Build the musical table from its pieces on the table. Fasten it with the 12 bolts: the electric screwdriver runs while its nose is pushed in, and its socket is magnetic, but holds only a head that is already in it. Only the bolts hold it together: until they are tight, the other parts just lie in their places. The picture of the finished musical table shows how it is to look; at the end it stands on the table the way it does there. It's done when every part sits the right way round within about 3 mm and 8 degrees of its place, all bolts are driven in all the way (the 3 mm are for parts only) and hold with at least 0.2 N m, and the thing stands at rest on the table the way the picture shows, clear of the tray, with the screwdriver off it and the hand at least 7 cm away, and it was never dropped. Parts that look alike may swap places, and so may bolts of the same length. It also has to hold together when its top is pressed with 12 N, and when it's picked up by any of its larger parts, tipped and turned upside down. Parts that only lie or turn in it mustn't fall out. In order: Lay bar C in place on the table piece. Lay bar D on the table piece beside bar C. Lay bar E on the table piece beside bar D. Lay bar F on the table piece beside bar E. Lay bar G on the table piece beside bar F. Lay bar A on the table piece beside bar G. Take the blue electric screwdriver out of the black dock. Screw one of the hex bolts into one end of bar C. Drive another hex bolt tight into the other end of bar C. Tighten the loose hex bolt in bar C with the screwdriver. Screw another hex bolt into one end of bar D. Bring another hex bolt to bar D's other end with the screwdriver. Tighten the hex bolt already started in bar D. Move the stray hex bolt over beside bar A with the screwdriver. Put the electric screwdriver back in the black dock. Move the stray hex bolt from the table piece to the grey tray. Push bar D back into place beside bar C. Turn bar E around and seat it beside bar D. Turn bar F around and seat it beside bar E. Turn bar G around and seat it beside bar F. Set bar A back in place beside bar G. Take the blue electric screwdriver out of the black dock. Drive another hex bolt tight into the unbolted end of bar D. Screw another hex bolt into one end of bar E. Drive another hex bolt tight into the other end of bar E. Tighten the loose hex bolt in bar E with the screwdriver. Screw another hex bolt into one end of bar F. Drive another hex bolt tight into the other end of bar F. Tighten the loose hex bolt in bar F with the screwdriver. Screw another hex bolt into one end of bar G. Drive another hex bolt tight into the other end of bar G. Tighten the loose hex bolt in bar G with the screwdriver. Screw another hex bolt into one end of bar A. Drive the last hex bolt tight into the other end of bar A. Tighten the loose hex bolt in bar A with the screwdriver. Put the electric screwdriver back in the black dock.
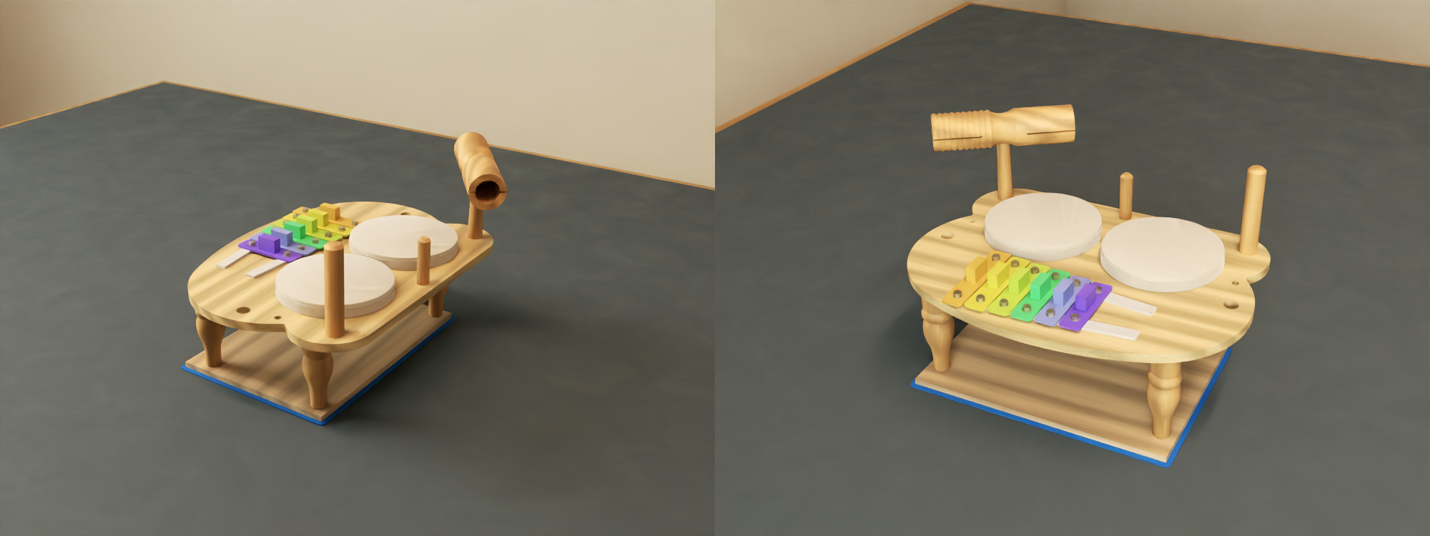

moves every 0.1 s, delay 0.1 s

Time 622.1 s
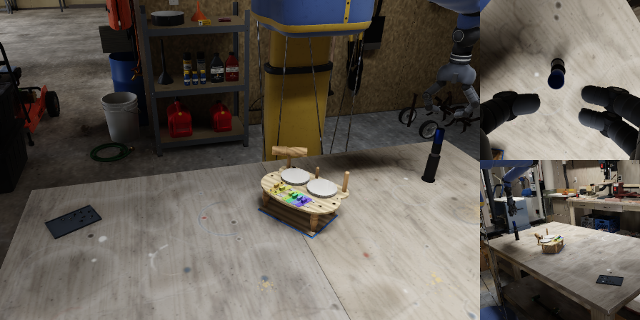C530 R675631558502600498585497447046t500465659i515534660m485533660e581507522

R500486501
R500493501
R500497501
hold
hold
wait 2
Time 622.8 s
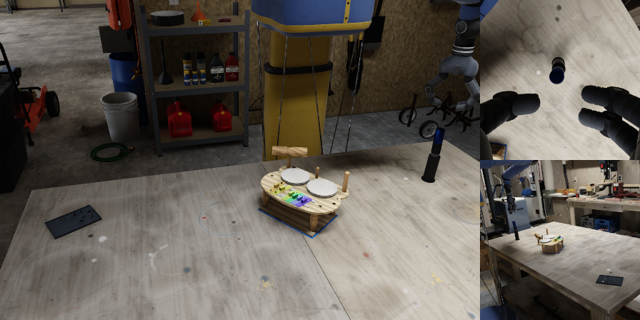C530 R675626558502600498585497447046t500465659i515534660m485533660e580502521

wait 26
R499494500t500499501i500499500m500499500
R496484499t500503500i500496499m500496499
R487483494500499500500t500508497i500492497m500493497
R476490485500498500500t500514494i500488496m500488496
R467500478500497501500t500514494i500488496m500488496e466496488
